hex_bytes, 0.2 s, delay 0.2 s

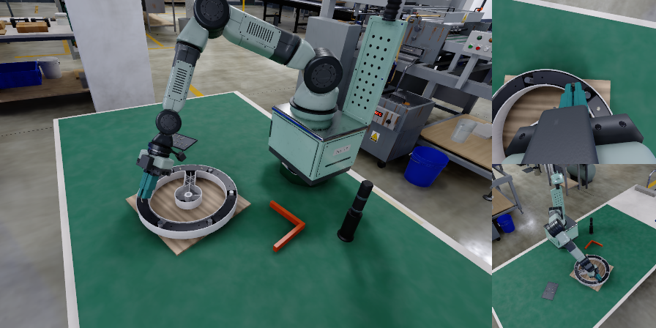R -266 553 595, -28 82 -50, -86 2 52, 6. Camera 616, 4 58 81, 100 -6 0

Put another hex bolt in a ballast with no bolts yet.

7FD808815800800800FFF
